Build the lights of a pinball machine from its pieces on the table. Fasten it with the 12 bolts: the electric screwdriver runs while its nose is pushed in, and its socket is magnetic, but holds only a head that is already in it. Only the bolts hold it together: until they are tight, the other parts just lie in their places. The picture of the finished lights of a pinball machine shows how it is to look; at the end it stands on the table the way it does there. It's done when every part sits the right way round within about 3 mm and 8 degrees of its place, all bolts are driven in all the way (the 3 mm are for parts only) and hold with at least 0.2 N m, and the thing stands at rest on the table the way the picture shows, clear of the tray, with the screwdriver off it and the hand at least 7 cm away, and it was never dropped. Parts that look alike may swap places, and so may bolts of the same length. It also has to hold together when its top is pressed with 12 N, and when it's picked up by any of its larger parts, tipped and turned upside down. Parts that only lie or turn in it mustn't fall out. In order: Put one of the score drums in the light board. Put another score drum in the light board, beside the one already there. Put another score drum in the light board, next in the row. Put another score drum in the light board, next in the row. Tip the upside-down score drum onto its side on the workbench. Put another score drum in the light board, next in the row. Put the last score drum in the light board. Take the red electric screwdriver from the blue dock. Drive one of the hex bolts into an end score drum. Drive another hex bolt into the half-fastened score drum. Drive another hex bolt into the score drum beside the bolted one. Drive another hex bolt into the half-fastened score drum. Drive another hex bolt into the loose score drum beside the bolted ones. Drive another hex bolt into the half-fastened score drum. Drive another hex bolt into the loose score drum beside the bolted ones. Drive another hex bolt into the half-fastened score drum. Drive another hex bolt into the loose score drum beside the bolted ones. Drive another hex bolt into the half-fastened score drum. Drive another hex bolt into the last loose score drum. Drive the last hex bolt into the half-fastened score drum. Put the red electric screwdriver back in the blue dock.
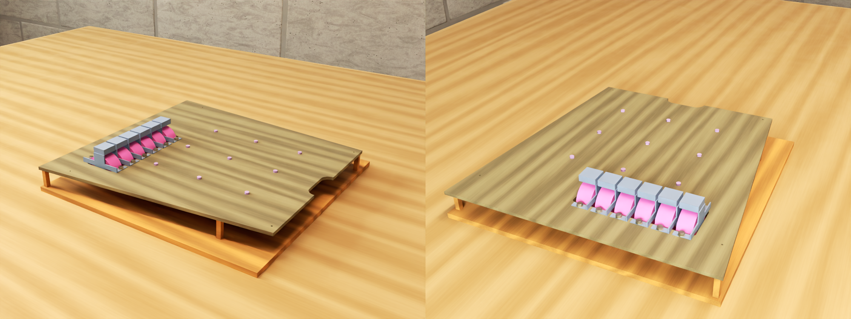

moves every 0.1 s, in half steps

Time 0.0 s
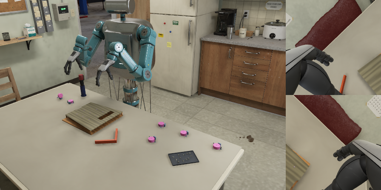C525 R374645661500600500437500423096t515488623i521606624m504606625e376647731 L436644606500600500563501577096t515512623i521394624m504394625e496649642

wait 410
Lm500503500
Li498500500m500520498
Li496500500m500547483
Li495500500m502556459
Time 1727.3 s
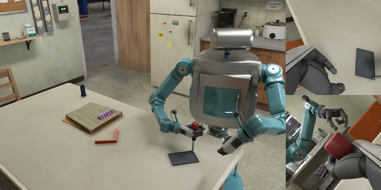C525 R580690534598499518518506402000t534565602i520539566m505539565e518687620 L588682484491568573566450555014t515474624i515432625m507456574e663662503

hold
R500502500
hold
Rm500508492
hold
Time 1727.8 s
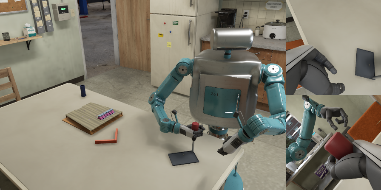C525 R580691534598500518518506402000t534565602i520539566m506539565e518687620 L588682484491568573566450555014t515474624i515432625m507456574e663662503

hold
hold
hold
Ri501509491
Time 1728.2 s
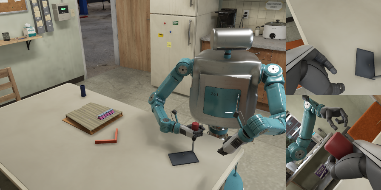C525 R580691534598500518518506402000t534565602i520539566m505539565e518687620 L588682484491568573566450555014t515474624i515432625m507456574e663662503

hold
hold
hold
hold
hold
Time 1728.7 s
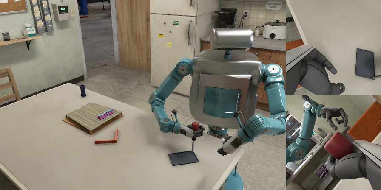C525 R580691534598500518518506402000t534565602i520539566m505539565e518687620 L588682484491568573566450555014t515474624i515432625m507456574e663662503

hold
hold
R495500495500504498500
R488500490500510498500
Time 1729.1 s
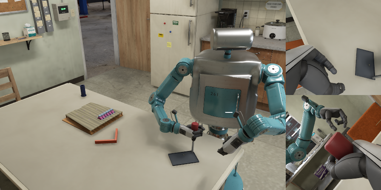C525 R579690533599500516516505401000t534565602i520539566m505539565e518687620 L588682484491568573566450555014t515474624i515432625m507456574e663662503

R491502485500520500500
R497502484500530500500
R501500484500534500500
R501500484500536498500
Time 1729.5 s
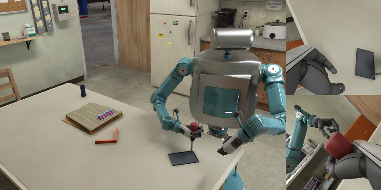C525 R578691529600500495495505400000t534565602i520539565m505539565e521687626 L588682484491568573566450555014t515474624i515432625m507456574e663662503

R499500482500536498500i501509492
R497500482500536498500
R497500480500536498500
R497500482500536500500
